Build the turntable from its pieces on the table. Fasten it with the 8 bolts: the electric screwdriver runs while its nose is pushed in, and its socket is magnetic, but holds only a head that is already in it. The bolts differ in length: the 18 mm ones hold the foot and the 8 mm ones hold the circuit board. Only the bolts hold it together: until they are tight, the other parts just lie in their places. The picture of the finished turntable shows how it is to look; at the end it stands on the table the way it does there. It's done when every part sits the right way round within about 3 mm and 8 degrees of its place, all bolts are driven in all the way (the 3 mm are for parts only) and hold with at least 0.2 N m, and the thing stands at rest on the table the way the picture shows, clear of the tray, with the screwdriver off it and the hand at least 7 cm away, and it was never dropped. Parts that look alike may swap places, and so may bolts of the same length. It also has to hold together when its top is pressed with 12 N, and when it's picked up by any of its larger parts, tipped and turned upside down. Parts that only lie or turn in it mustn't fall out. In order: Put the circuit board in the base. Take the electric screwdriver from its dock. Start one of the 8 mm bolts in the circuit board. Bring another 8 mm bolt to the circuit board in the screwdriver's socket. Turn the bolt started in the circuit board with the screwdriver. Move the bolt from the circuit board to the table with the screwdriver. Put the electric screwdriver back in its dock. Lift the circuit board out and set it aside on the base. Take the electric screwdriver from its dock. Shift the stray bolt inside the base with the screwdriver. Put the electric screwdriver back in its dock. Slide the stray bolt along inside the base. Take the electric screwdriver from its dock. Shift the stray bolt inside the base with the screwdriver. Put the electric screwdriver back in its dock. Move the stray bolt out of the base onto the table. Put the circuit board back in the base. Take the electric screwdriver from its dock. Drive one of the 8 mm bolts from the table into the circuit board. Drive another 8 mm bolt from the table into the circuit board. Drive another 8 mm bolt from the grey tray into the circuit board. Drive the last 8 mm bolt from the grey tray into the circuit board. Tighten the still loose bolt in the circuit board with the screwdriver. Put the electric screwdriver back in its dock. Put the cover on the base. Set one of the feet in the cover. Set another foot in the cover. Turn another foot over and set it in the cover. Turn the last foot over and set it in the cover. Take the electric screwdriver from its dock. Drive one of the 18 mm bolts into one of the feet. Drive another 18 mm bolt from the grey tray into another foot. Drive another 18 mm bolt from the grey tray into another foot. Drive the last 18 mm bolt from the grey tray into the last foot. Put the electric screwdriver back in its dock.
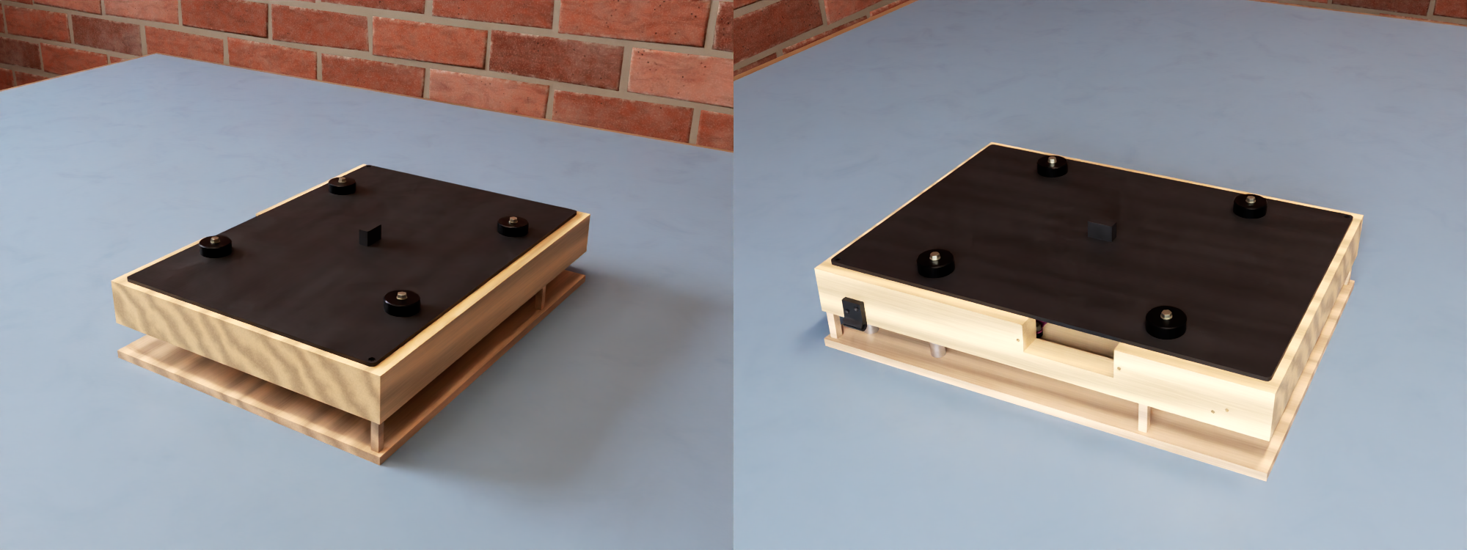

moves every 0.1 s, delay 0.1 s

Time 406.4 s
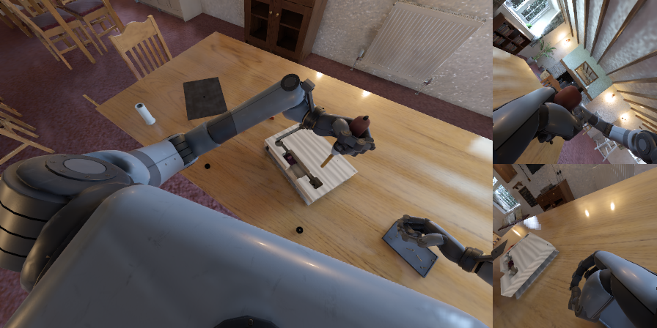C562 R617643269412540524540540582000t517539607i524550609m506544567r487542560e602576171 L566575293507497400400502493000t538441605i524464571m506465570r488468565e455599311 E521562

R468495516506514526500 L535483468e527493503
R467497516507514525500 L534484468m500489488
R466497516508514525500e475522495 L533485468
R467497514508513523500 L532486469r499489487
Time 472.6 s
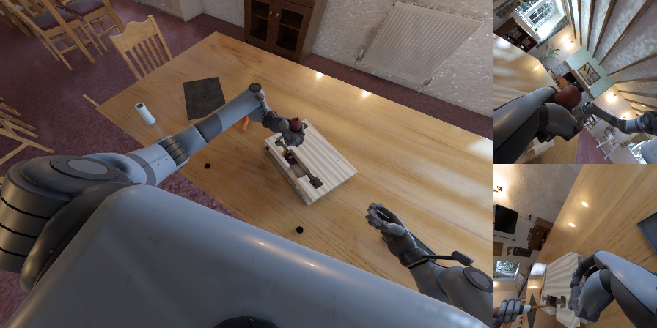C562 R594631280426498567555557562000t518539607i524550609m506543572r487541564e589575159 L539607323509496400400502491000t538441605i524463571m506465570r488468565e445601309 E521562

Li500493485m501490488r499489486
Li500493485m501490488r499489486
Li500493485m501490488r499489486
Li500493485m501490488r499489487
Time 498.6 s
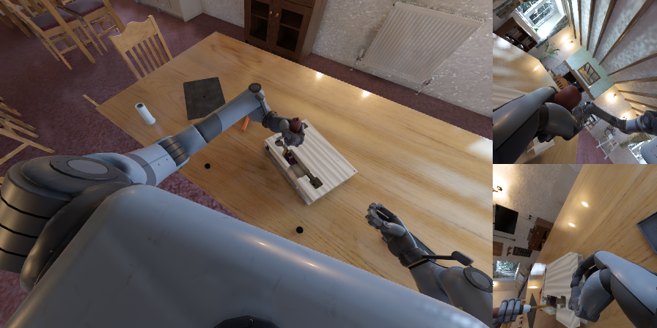C562 R594631280426498567555557562000t518539607i524550609m506543572r487541564e589575159 L539607323509496400400502491000t538441605i524463571m506465570r488468565e445601309 E521562

Li500493485m501490488r500489486
Li500493485m501490488r500489486
Li500493485m501490488r500489486
Li500493485m501490488r500489486
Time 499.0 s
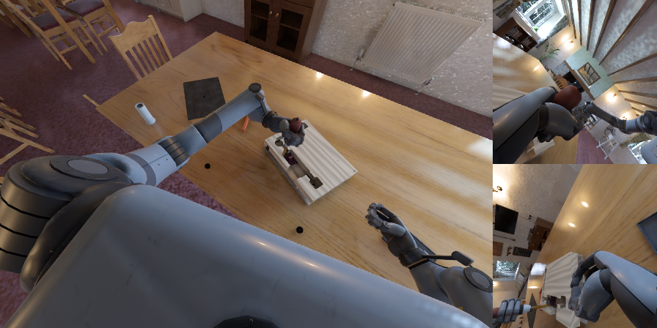C562 R594631280426498567555557562000t518539607i524550609m506543572r487541564e589575159 L539607323509496400400502491000t538441605i524463571m506465570r488468565e445601309 E521562

Li500493485m501490488r500489487
Li500493485m501490488r500489487
Li500493485m501490488r500489486
Li500493485m501490488r500489486
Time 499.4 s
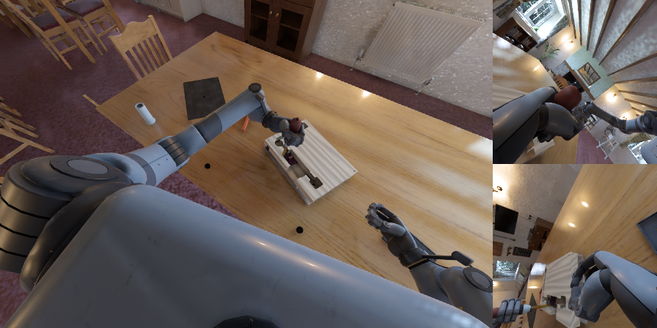C562 R594631280426498567555557562000t518539607i524550609m506543572r487541564e589575159 L539607323509496400400502491000t538441605i524463571m506465570r488468565e445601309 E521562

Li500493485m501490488r500489486
Li500493485m501490488r500489486
Li500493485m501490488r500489486
Li500493485m501490488r500489487
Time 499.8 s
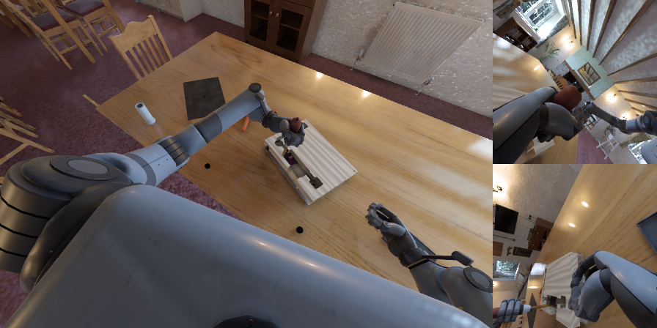C562 R594631280426498567555557562000t518539607i524550609m506543572r487541564e589575159 L539607323509496400400502491000t538441605i524463571m506465570r488468565e445601309 E521562

Li500493485m501490488r500489487
Li500493485m501490488r500489486
Li500493485m501490488r500489486
Li500493485m501490488r500489486
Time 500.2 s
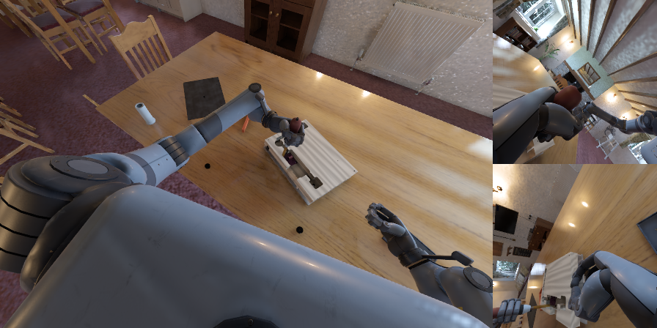C562 R594631280426498567555557562000t518539607i524550609m506543572r487541564e589575159 L539607323509496400400502491000t538441605i524463571m506465570r488468565e445601309 E521562

Li500493485m501490488r500489486
Li500493485m501490488r500489486
Li500493485m501490488r500489487
Li500493485m501490488r500489487
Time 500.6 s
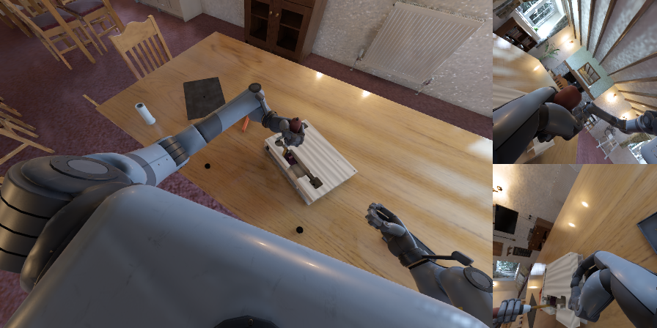C562 R594631280426498567555557562000t518539607i524550609m506543572r487541564e589575159 L539607323509496400400502491000t538441605i524463571m506465570r488468565e445601309 E521562

Li500493485m501490488r500489486
Li500493485m501490488r500489486
Li500493485m501490488r500489486
Li500493485m501490488r500489486
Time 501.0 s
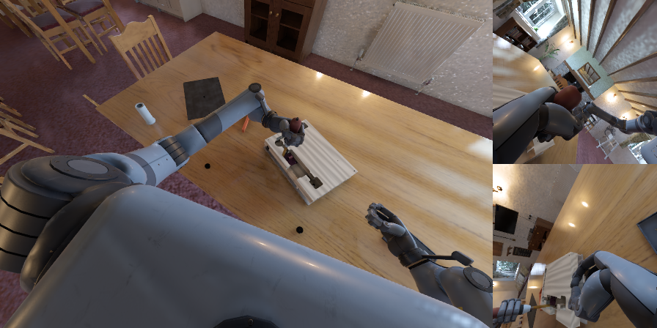C562 R594631280426498567555557562000t518539607i524550609m506543572r487541564e589575159 L539607323509496400400502491000t538441605i524463571m506465570r488468565e445601309 E521562

Li500493485m501490488r500489486
Li500493485m501490488r500489487
Li500493485m501490488r500489487
Li500493485m501490488r500489486
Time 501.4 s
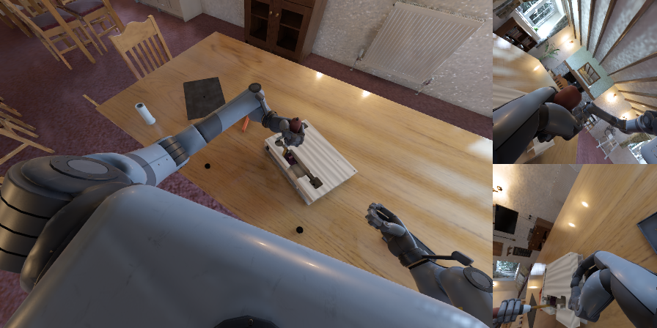C562 R594631280426498567555557562000t518539607i524550609m506543572r487541564e589575159 L539607323509496400400502491000t538441605i524463571m506465570r488468565e445601309 E521562

Li500493485m501490488r500489486
Li500493485m501490488r500489486
L499500500i500493485m501490488r500489486
Li500493485m501490488r500489486
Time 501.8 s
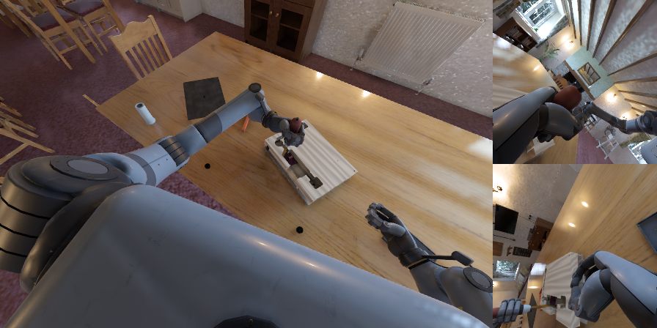C562 R594631280426498567555557562000t518539607i524550609m506543572r487541564e589575159 L539607323509496400400502491000t538441605i524463571m506465570r488468565e445601309 E521562

L499499500i500493485m501490488r500489487
L498499500i500493485m501490488r500489487
Li500493485m501490488r500489487
L499498500i500493485m501490488r500489486
